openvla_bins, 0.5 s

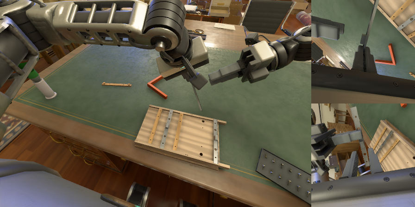R 167 -71 370, -88 33 34, 42 21 88, 24. L 104 -82 394, 43 22 88, -88 32 35, 3. Base. Head 17 50. Camera 461, 0 -64 -77

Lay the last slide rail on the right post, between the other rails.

106 135 135 128 133 129 55 128 128 128 128 128 128 0 128 128 128 128 128
